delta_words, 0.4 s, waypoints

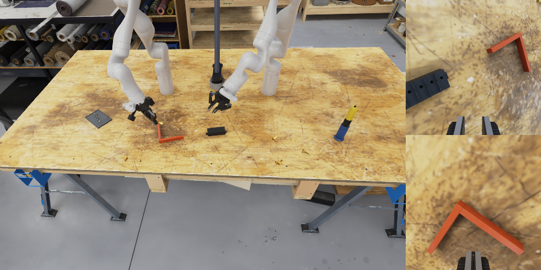R -300 852 919, 31 95 -2, -67 24 70, 0. L 9 809 950, -55 83 5, -81 -55 22, 18. Camera 965, -4 73 69, 100 5 0

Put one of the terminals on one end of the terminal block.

R right 115 up 15 away 12 tipnear 11 ccw 19 tipright 15 close 1 L left 3 up 16 away 5 tipaway 10 ccw 13 tipleft 8
